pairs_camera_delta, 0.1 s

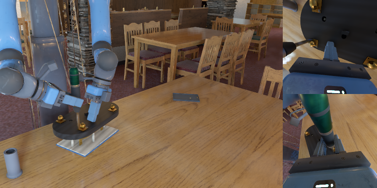R -221 22 869, 67 26 69, 62 31 -72, 30. L -186 90 964, -28 95 11, 43 2 90, 0. Base. Camera 573, 3 -92 -38

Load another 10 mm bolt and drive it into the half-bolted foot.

R: position x=+0 y=+9 z=+5 rotation rx=+0.0 ry=-0.6 rz=+0.6 grip=-30 | L: position x=-1 y=+19 z=+10 rotation rx=+1.7 ry=+0.0 rz=+0.7 | base forward=+0 left=+0 turn_left=+0.0
